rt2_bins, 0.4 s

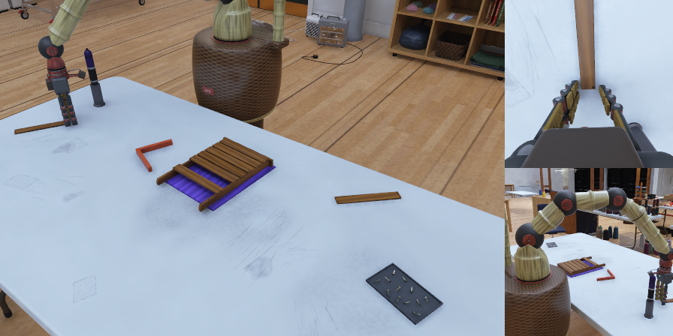R 652 -320 21, 0 0 -100, -50 -87 0, 44. Base. Camera 1422 1131 828, -66 -49 -58, -60 80 0

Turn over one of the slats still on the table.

0 128 128 128 127 127 128 200 128 128 128
